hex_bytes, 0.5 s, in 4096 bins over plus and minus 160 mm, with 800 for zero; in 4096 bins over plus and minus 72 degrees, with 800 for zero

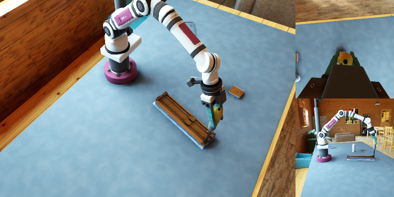R 251 749 472, 27 93 -26, -70 0 -72, 34. Camera 946, 0 80 61, 100 0 0

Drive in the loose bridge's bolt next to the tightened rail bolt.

7FD800806800800800B13
